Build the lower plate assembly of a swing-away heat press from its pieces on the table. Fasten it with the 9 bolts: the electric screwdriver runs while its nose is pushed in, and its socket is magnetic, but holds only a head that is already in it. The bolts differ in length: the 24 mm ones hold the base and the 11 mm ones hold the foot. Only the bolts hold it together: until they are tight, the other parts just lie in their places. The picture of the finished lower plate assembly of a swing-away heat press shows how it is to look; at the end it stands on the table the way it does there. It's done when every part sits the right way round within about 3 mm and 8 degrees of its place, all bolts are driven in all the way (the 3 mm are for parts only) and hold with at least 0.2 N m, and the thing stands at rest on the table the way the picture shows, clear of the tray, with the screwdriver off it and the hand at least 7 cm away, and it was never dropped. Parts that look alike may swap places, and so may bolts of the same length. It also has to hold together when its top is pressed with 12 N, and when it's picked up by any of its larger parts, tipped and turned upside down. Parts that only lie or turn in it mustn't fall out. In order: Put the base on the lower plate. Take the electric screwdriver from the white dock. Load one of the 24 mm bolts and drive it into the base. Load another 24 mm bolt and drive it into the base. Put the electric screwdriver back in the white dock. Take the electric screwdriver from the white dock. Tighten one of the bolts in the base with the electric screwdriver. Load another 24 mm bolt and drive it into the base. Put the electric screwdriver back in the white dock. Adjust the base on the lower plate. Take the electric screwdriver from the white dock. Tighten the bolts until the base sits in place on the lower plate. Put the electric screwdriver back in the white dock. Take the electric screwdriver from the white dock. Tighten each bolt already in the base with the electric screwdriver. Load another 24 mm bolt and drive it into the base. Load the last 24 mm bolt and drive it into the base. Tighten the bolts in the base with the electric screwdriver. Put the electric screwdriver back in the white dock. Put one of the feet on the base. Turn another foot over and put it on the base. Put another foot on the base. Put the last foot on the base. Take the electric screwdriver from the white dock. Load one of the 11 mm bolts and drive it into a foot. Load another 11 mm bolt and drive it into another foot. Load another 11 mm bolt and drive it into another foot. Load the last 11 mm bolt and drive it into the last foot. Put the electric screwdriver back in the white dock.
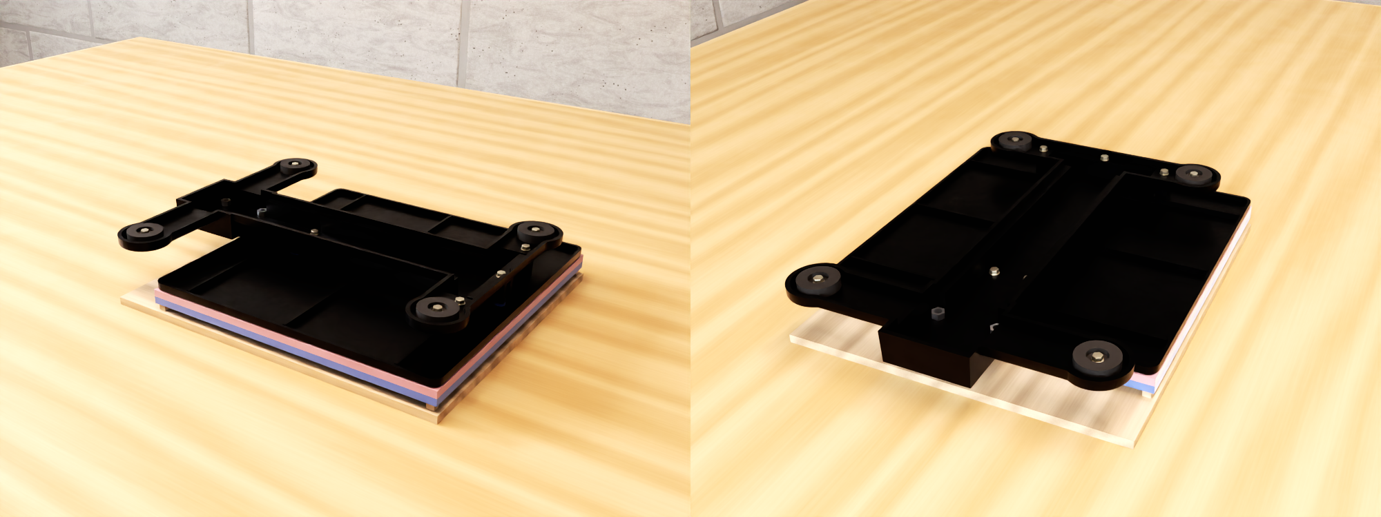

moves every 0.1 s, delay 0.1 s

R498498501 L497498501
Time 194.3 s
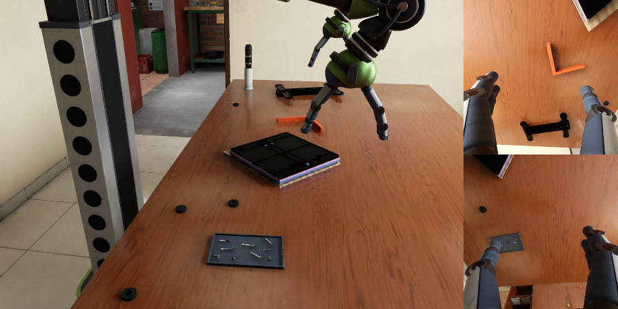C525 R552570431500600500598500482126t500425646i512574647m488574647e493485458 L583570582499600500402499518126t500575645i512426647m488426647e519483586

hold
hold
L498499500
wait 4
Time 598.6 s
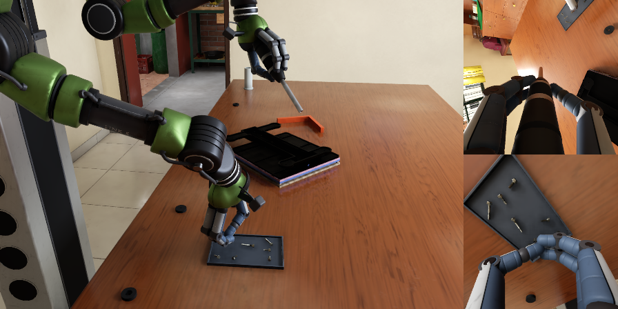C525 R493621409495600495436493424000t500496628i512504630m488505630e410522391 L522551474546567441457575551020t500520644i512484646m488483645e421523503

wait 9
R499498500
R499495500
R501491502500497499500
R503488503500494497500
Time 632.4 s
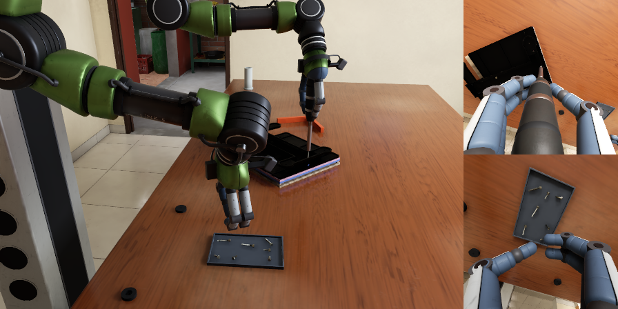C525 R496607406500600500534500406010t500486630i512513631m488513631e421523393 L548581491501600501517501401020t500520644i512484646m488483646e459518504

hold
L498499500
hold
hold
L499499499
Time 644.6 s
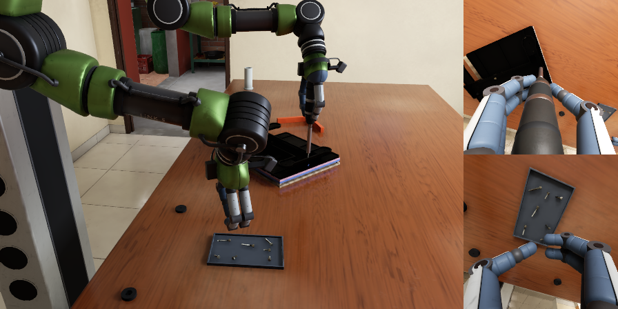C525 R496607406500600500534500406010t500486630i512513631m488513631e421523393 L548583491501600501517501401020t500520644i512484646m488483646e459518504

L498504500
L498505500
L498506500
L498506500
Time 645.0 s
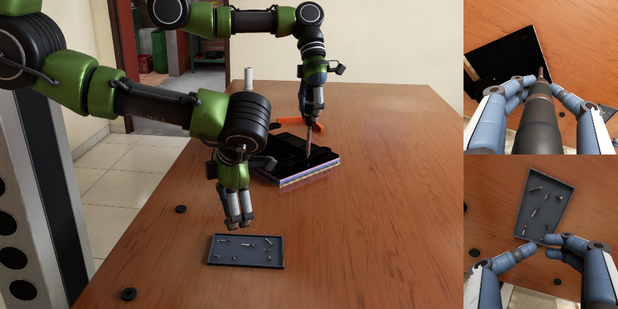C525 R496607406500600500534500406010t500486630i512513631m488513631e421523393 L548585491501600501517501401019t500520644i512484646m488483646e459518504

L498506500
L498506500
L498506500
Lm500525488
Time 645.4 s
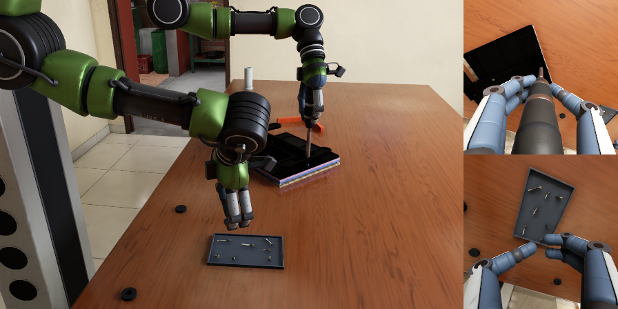C525 R496607405500600500534500406010t500486630i512513631m488513631e421523393 L548586491501600501517501401019t500520644i512484646m488483645e459517504

L499502500i500521491
L498502500
L497503499
L497504500
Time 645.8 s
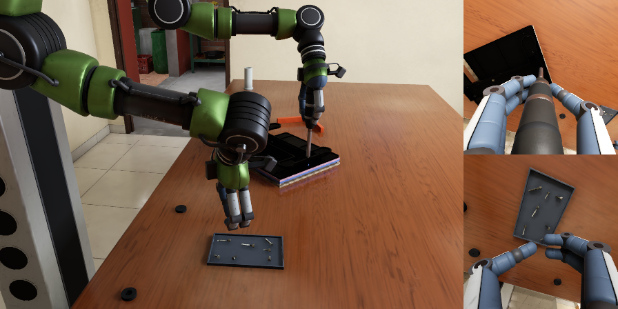C525 R496607406500600500534500406010t500486630i512513631m488513631e421523393 L548586491501600502517501401019t500520644i512484646m488483645e459517504

hold
hold
hold
hold
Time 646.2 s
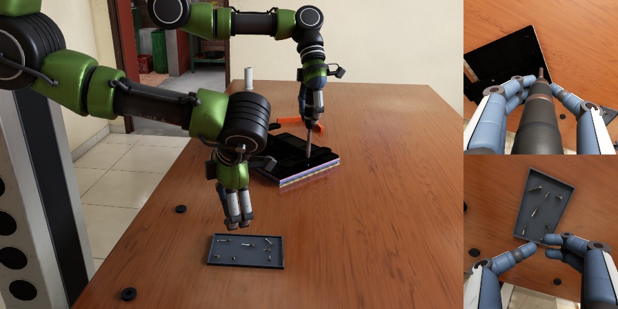C525 R496607405500600500534500406010t500486630i512513631m488513631e421523393 L548586491502600502517501401019t500520644i512484646m488483645e459517504

L498504500
hold
hold
hold
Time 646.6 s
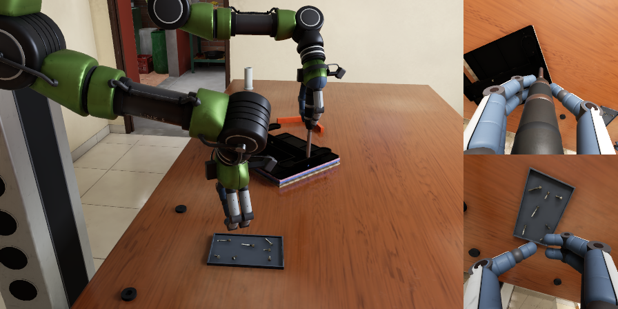C525 R496607405500600500534500406010t500486630i512513631m488513631e421523393 L548587491502600502517501401019t500520644i512484646m488483645e459517504

hold
hold
hold
L497504500
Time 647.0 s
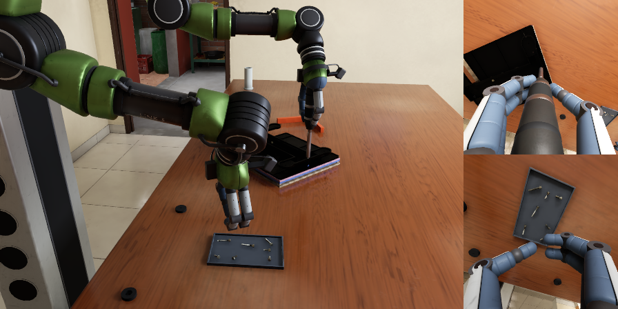C525 R496607405500600500534500406010t500486630i512513631m488513631e421523393 L548587491501600502517501401019t500520644i512484646m488483645e459517504

hold
hold
hold
hold
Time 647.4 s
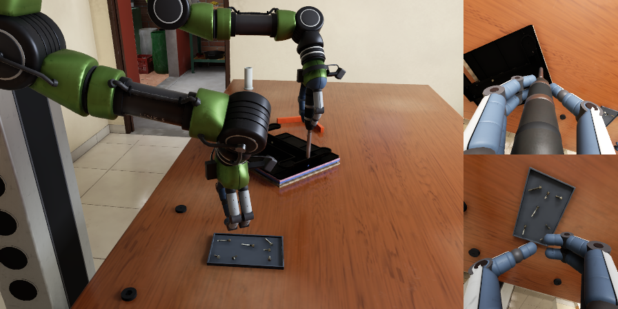C525 R496607405500600500534500406010t500486630i512513631m488513631e421523393 L548587491502600502517501401019t500520644i512484646m488483645e459517504

hold
L498504500
hold
hold
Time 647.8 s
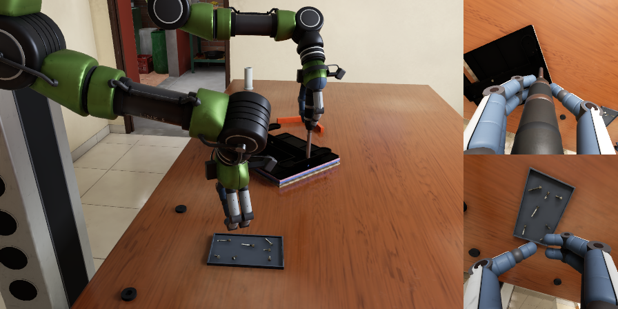C525 R496607405500600500534500406010t500486630i512513631m488513631e421523393 L548587491502600502517501401019t500520644i512484646m488483645e459517504

hold
hold
hold
L497504500
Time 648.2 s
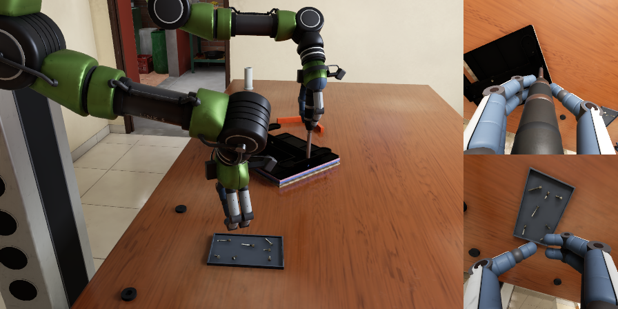C525 R496607405500600500534500406010t500486630i512513631m488513631e421523393 L548587491501600502517501401019t500520644i512484646m488483645e459517504

hold
hold
hold
hold
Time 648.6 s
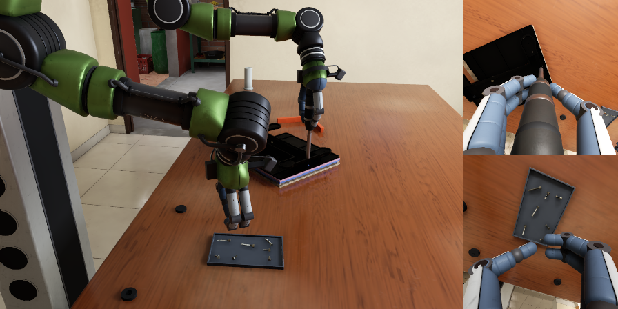C525 R496607405500600500534500406010t500486630i512513631m488513631e421523393 L548587491502600502517501401019t500520644i512484646m488483645e459517504

hold
L498504500
hold
hold
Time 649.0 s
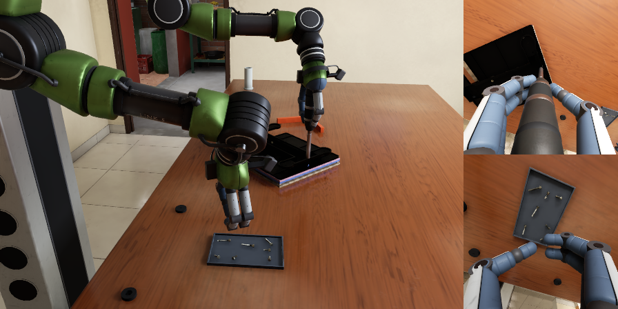C525 R496607405500600500534500406010t500486630i512513631m488513631e421523393 L548588491502600502517501401019t500520644i512484646m488483645e459517504

hold
hold
hold
hold
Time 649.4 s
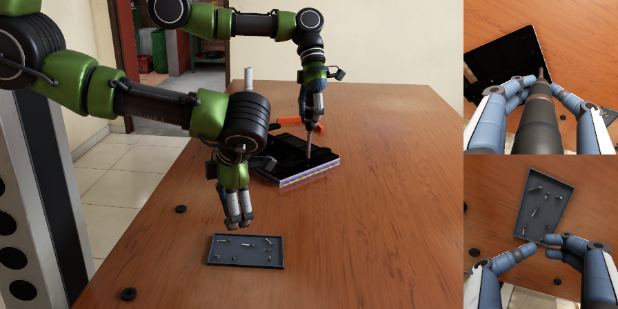C525 R496607405500600500534500406010t500486630i512513631m488513631e421523393 L548588491501600502517501401019t500520644i512484646m488483645e460517504

hold
L497503500
hold
hold
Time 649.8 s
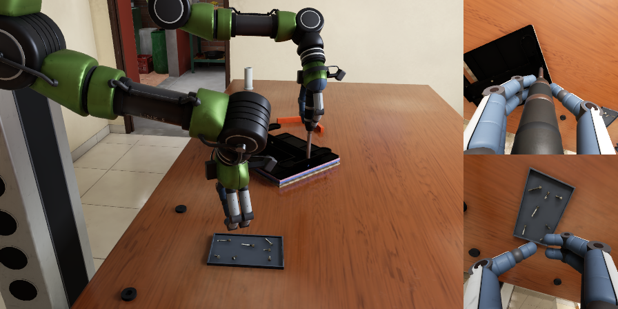C525 R496607405500600500534500406010t500486630i512513631m488513631e421523393 L548588491501600502517501401019t500520644i512484646m488483645e459517504

hold
hold
hold
hold
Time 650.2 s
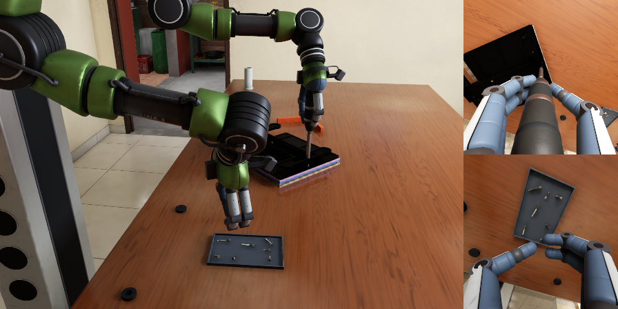C525 R496607405500600500534500406010t500486630i512513631m488513631e421523393 L548588491502600502517501401019t500520644i512484646m488483645e459517504

hold
hold
hold
hold
